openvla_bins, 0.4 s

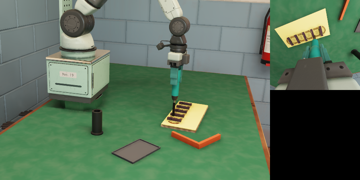R 169 -38 1379, -3 95 31, -48 26 -84, 34. Camera 552, 4 -95 -31

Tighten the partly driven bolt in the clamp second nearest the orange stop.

127 130 129 128 128 128 1
